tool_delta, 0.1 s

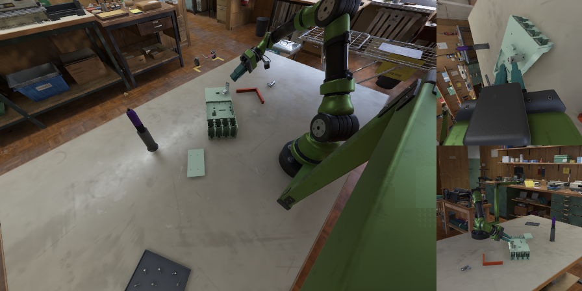R 78 390 692, -72 57 -40, 35 79 51, 13. Camera 536, 0 81 58, 100 0 0

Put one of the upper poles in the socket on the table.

R502508499516496505500
